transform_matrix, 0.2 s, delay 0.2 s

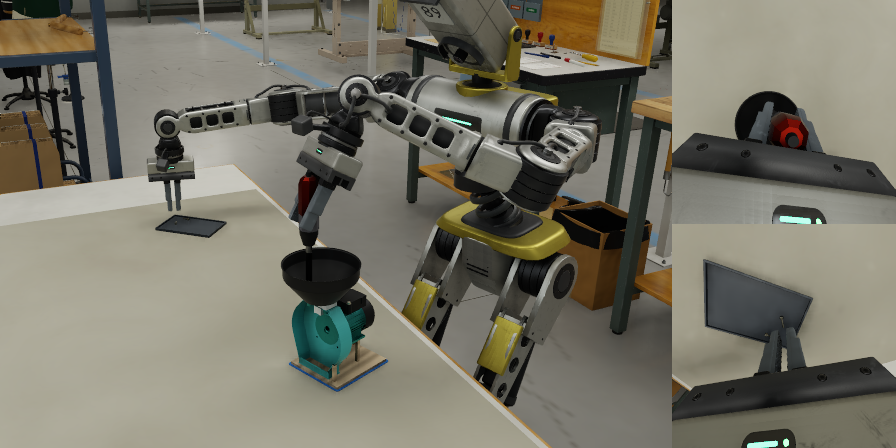R 388 -652 50, 0 0 -100, 87 -49 0, 9. L 573 72 283, 47 -12 -88, -26 -97 0, 30. Base. Camera 1278 920 724, -62 -68 -38, -74 67 1
right matrix: 0.488 0.873 -0.005 0.388 0.873 -0.488 -0.001 -0.652 -0.004 -0.004 -1.000 0.050; gripper: 0.009
left matrix: 0.847 -0.257 0.465 0.573 -0.227 -0.966 -0.120 0.072 0.481 -0.004 -0.877 0.283; gripper: 0.030
base: 0.000 0.000 0.000

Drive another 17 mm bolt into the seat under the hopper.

right matrix: 0.537 0.844 -0.006 0.386 0.844 -0.537 -0.001 -0.651 -0.004 -0.005 -1.000 0.026
left matrix: 0.847 -0.257 0.466 0.573 -0.227 -0.966 -0.120 0.073 0.481 -0.004 -0.877 0.277; gripper: 0.000
